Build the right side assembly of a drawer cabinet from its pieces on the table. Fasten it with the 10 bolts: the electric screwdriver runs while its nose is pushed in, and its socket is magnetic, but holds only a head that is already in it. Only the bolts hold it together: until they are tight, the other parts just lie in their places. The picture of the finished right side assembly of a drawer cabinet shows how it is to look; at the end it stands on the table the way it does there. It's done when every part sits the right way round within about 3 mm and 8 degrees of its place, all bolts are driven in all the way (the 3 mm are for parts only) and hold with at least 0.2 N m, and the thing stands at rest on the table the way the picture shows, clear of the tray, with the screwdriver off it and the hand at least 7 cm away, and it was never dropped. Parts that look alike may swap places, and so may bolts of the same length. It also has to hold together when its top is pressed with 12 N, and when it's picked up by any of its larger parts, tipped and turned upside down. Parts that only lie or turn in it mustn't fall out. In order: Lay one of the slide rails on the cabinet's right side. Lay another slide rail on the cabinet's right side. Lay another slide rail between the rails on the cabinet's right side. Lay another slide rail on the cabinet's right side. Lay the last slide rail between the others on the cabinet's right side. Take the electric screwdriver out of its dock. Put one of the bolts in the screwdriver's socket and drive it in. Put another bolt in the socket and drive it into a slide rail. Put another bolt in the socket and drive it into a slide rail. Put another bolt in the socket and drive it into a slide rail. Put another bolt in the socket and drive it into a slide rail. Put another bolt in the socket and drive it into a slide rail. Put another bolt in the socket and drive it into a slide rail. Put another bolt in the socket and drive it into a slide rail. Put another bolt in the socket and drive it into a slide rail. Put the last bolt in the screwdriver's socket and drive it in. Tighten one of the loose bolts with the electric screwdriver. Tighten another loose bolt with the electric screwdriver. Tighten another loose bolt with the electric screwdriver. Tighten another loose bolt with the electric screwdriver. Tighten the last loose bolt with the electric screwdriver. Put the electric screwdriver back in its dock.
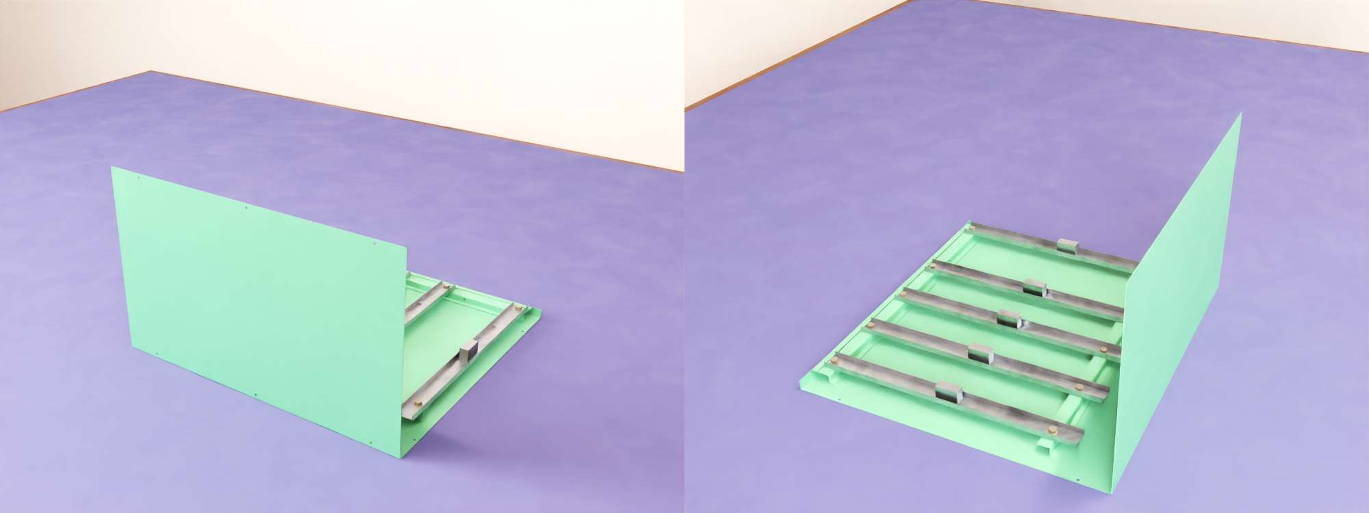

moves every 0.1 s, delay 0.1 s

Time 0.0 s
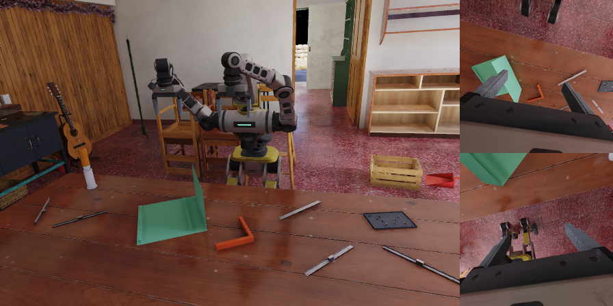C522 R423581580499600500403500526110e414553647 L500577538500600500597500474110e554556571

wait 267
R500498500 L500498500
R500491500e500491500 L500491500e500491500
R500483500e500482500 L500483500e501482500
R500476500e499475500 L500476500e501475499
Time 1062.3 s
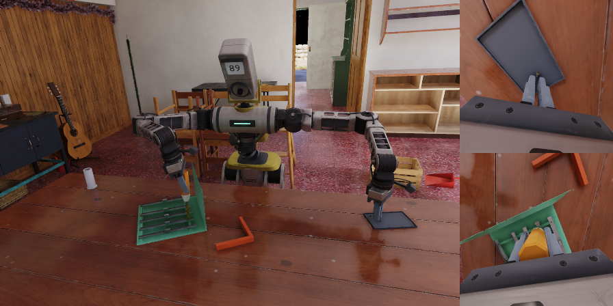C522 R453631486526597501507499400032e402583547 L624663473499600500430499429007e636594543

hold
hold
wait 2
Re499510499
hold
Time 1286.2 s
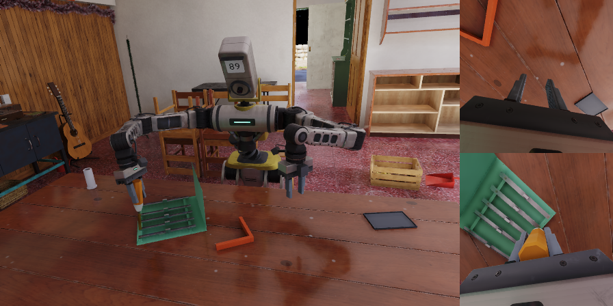C522 R413632474512598487465492407032e397584552 L549631468501600500587499549040e608596505

R516505504496500515500
R516506504496500515500
R515505504496500514500
R511503503497500510500
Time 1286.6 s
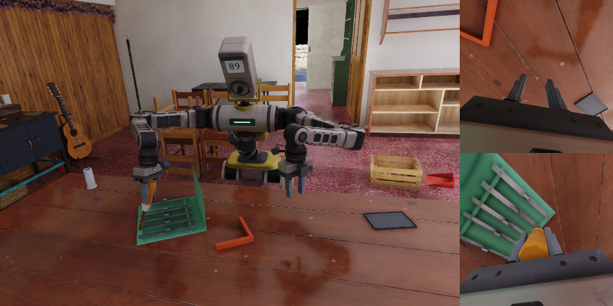C522 R420635476488597481468478408032e397581553 L549631468501600500587499549040e608596505

R508499502498500505500
R505495502
R501492504
R495491510501500497500
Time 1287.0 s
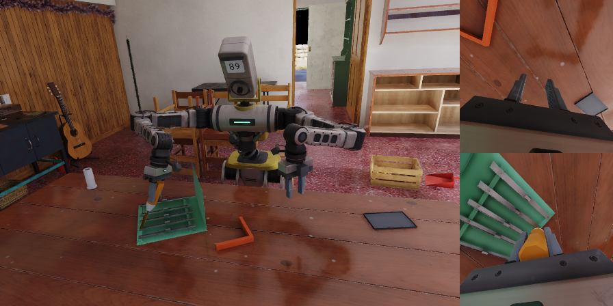C522 R424635477478595477471472409032e398580551 L549631468501600500587499549040e608596505

R493493511501500495500
R495496507
hold
R501499500
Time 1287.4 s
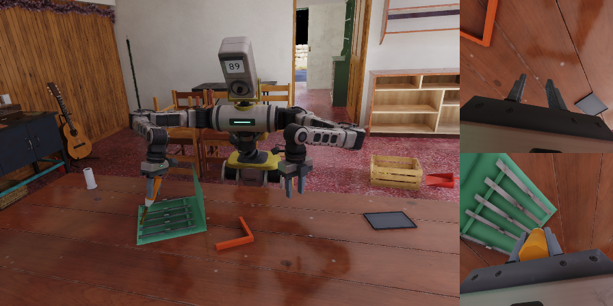C522 R422633480483596478469474408032e396580555 L549631468501600500587499549040e608596505

hold
hold
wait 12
R500498500501499499500
R499496501501499497500
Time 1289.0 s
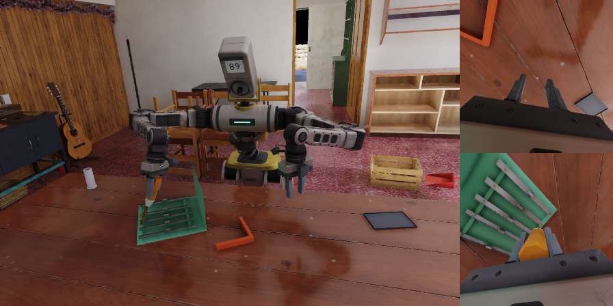C522 R422633480483596478469474408032e396580555 L549631468501600500587499549040e608596505

R496494502502498495500
R491492503503497491500
R486491504504497487500
R481491505505497485500
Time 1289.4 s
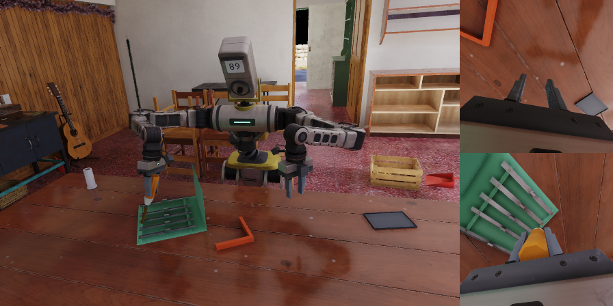C522 R419630481494598482470481406032e394581558 L549631468501600500587499549040e608596505

R479492506505497485500
R478493506505497485500
R479495506504498487500
R482498505503499491500
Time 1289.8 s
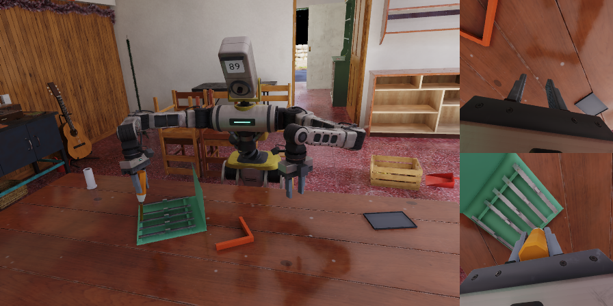C522 R410628484517598490472495404032e392583561 L549631468501600500587499549040e608596505

R487500504502499494500
R494502502
R498503500
R500502500
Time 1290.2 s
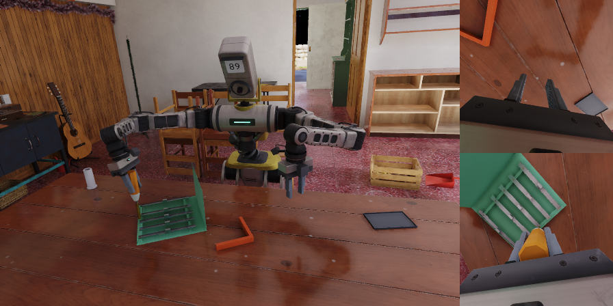C522 R406628485525597492473499404032e392584561 L549631468501600500587499549040e608596505

hold
hold
R500499500
hold
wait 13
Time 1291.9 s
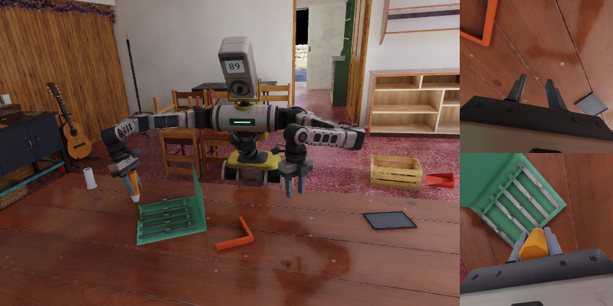C522 R406629485524597492473499404032e392584561 L549631468501600500587499549040e608596505

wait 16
R500500500
R500502500
R500503500
R501502501
R501502501
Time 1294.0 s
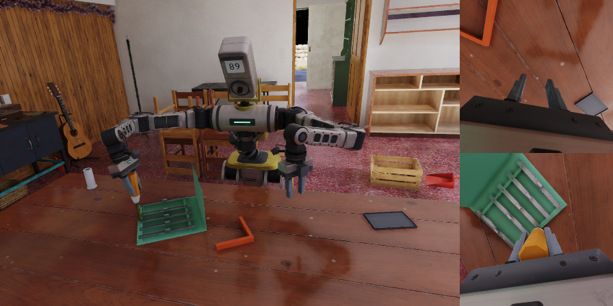C522 R406630485524597492473499404032e392585561 L549631468501600500587499549040e608596505

R500502500
R500502500
R500502500
R501503500
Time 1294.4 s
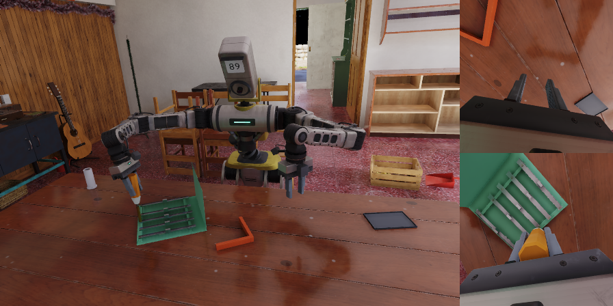C522 R406632485524597492473499404032e392585561 L549631468501600500587499549040e608596505

R500499500
hold
hold
hold
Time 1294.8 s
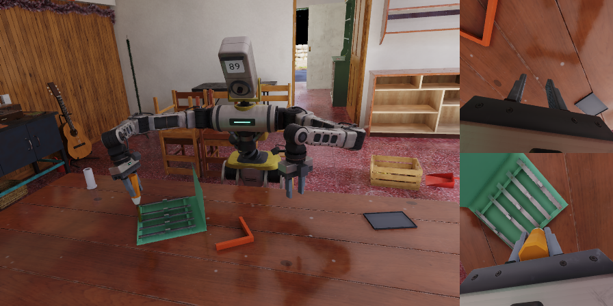C522 R406632485524597492473499404032e392585561 L549631468501600500587499549040e608596505

hold
hold
hold
hold
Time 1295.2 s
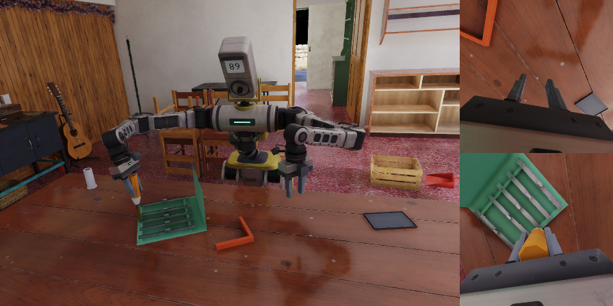C522 R406632485524597492473499404032e392585561 L549631468501600500587499549040e608596505

hold
hold
hold
hold
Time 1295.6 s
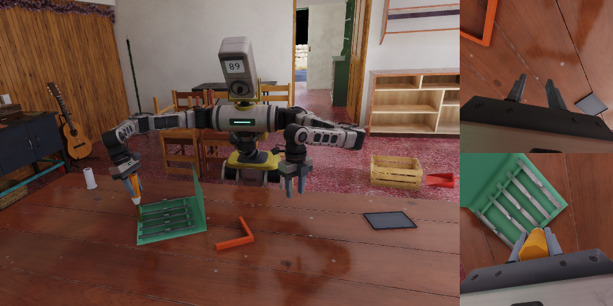C522 R406632485524597492473499404032e392585561 L549631468501600500587499549040e608596505

hold
hold
hold
hold
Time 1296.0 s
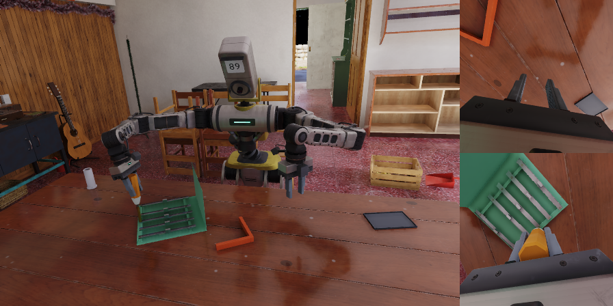C522 R406632485524597492473499404032e392585561 L549631468501600500587499549040e608596505

hold
hold
R500501500
R500504500
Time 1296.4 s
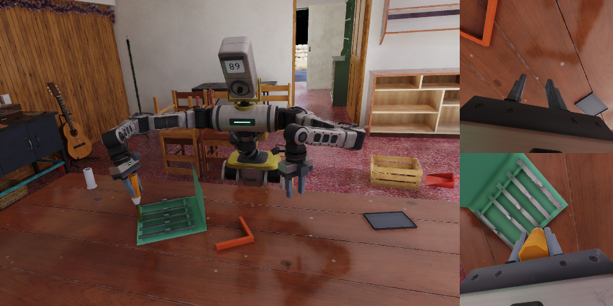C522 R406632485524597492473499404032e392585561 L549631468501600500587499549040e608596505

R500506500
R500508500
R500507500
R500506500
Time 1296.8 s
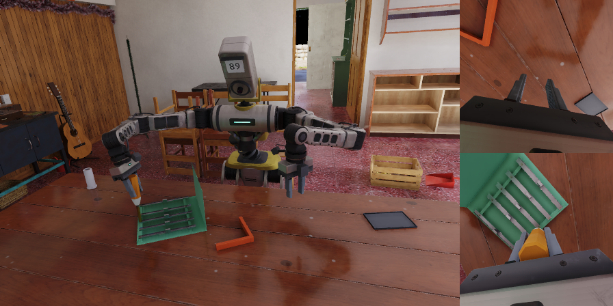C522 R406633485524597492473499404032e392586561 L549631468501600500587499549040e608596505

R500506500
hold
hold
hold
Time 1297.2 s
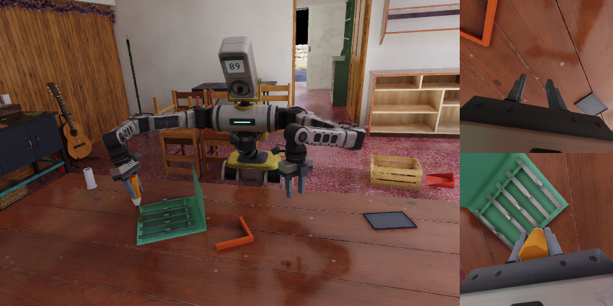C522 R406633485524597492473499404032e392586561 L549631468501600500587499549040e608596505

hold
hold
hold
hold
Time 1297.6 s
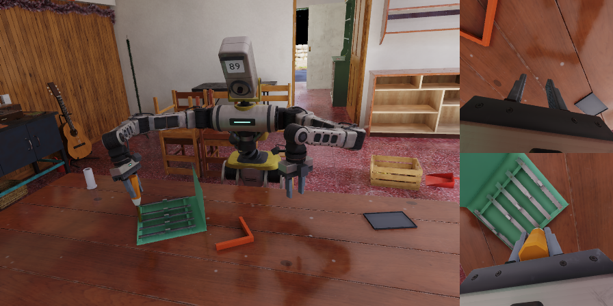C522 R406633485524597492473499404032e392586561 L549631468501600500587499549040e608596505

hold
R500504500
R500501500
R500499500
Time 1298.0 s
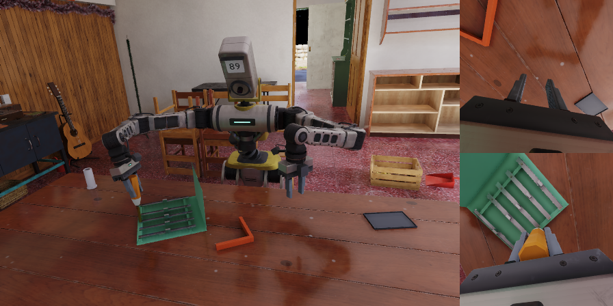C522 R406632485524597492473499404033e392586561 L549631468501600500587499549040e608596505

R500499500
hold
hold
hold
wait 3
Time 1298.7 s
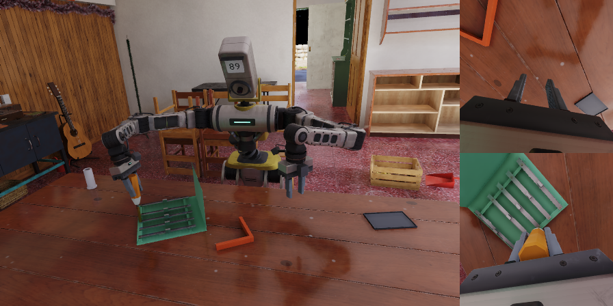C522 R406632485524597492473499404033e392586561 L549631468501600500587499549040e608596505

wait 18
R502502500499500502500
R505502501498500505500
R510503503497500510500
R515504504496500514500
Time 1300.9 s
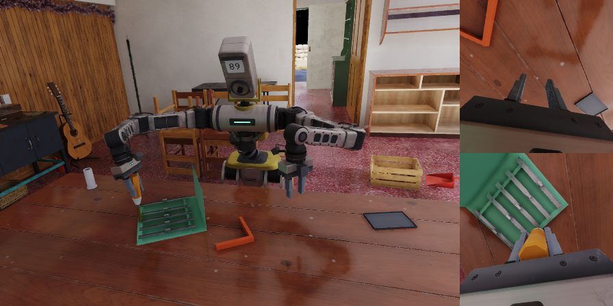C522 R407632486521597491473497404033e391585562 L549631468501600500587499549040e608596505

R517505504496500516500
R517505504496500517500
R517506504495500517500
R515507504495500516500
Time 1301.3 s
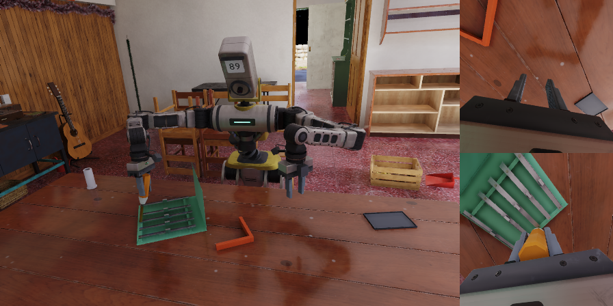C522 R415634488495599484475484405033e391583563 L549631468501600500587499549040e608596505

R512505503496500512500
R509502502497500508500
R506498502498500504500
R505494502
